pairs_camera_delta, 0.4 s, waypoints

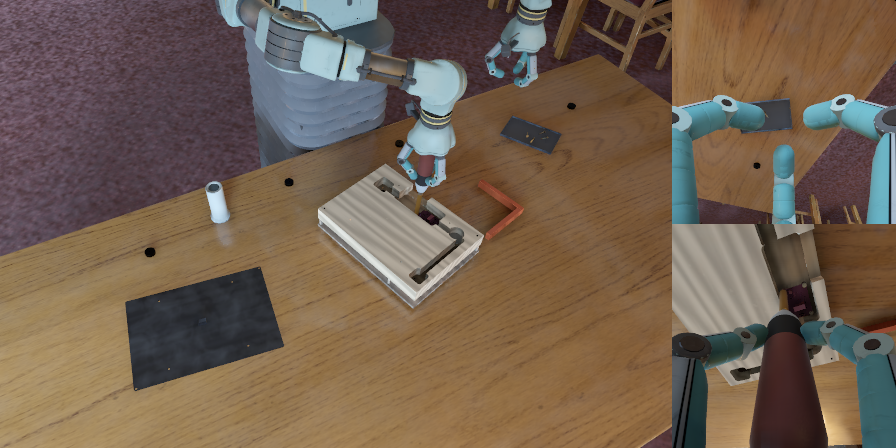R 192 -106 1149, 0 64 77, 99 8 -6, 26, tips 0 -22 145, 21 11 145, -14 9 142. L 412 -345 1253, -2 63 77, -99 -13 9, 34, tips 0 25 133, 22 -13 133, -22 -13 133. Base. Camera 1002, 1 -64 -77

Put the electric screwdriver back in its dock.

R: position x=-83 y=-33 z=-27 rotation rx=-0.1 ry=+0.2 rz=-0.1 grip=-15 thumb thumb_x=-2 thumb_y=+23 thumb_z=-12 index index_x=-31 index_y=-19 index_z=-21 middle middle_x=+23 middle_y=-15 middle_z=-17 | L: position x=-1 y=-2 z=+0 rotation rx=-0.1 ry=+0.0 rz=+0.0 thumb thumb_x=+0 thumb_y=+0 thumb_z=+0 index index_x=+0 index_y=+1 index_z=+0 middle middle_x=+0 middle_y=+0 middle_z=+0 | base forward=+0 left=+0 turn_left=+0.0
